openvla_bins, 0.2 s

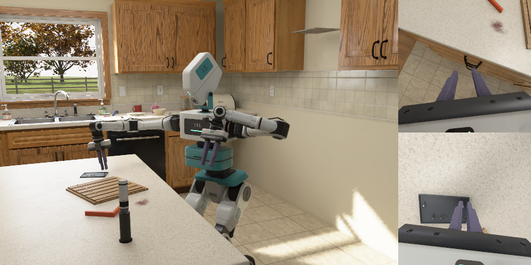R -578 215 2166, 16 97 16, 99 -15 -3, 11. L 39 149 1710, -25 95 -18, -79 -9 61, 40. Base. Camera 594, -1 -99 -16

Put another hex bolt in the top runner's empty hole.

128 128 128 128 128 128 22 128 128 128 128 128 128 79 128 128 128
